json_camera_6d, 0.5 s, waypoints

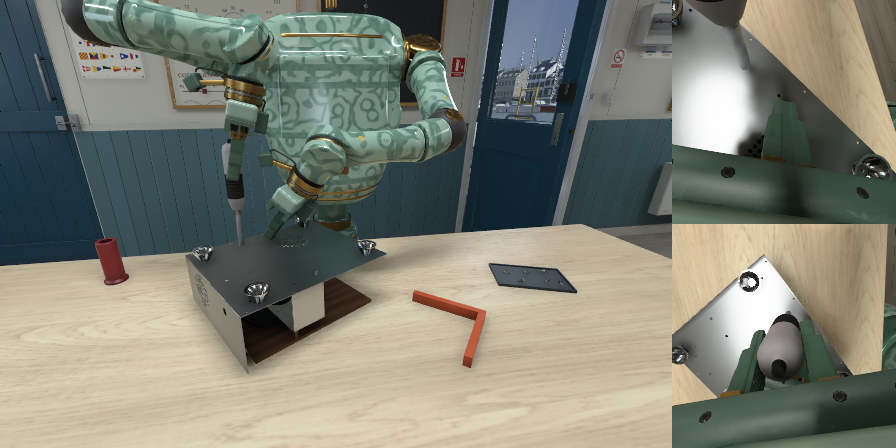R -187 -97 575, -24 92 31, -26 -36 90, 31. L -134 17 653, -56 70 44, 30 -33 90, 0. Base. Camera 364, -1 -94 -35
{"right": {"position": [-0.187, -0.097, 0.575], "rotation": [-0.937, -0.133, -0.322, -0.256, -0.365, 0.895], "gripper": 0.031}, "left": {"position": [-0.134, 0.017, 0.653], "rotation": [-0.775, -0.632, 0.027, 0.300, -0.330, 0.895], "gripper": 0.000}, "base": [0.000, 0.000, 0.000]}

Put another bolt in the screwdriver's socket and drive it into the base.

{"right": {"position": [-0.187, -0.086, 0.570], "rotation": [-0.934, -0.125, -0.335, -0.263, -0.395, 0.880], "gripper": 0.021}, "left": {"position": [-0.136, 0.027, 0.658], "rotation": [-0.778, -0.628, 0.023, 0.303, -0.342, 0.890], "gripper": 0.000}, "base": [0.000, 0.000, 0.000]}
